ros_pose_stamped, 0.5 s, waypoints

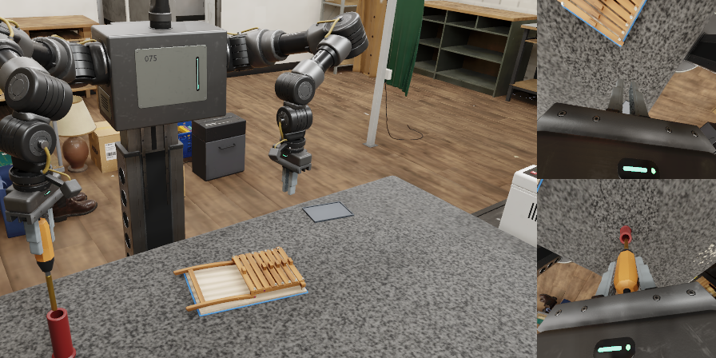R 599 -451 290, -1 -1 -100, 78 -62 0, 31. L 469 200 193, 0 0 -100, -99 -17 0, 12. Base. Camera 1475 -520 829, -75 49 -44, 52 85 5
right_pose: {position: {x: 0.5994, y: -0.4505, z: 0.2897}, orientation: {x: 0.901, y: 0.433, z: -0.006, w: 0.005}}
right_gripper: {position: 0.0314}
left_pose: {position: {x: 0.4694, y: 0.2000, z: 0.1927}, orientation: {x: 0.764, y: -0.645, z: 0.000, w: 0.002}}
left_gripper: {position: 0.0115}
base: {forward: 0.0000, left: 0.0000, turn_left: 0.000}

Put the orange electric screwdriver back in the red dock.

right_pose: {position: {x: 0.5999, y: -0.4491, z: 0.2109}, orientation: {x: 0.901, y: 0.433, z: -0.006, w: 0.006}}
right_gripper: {position: 0.0000}
left_pose: {position: {x: 0.4695, y: 0.2002, z: 0.1926}, orientation: {x: 0.764, y: -0.645, z: 0.000, w: 0.002}}
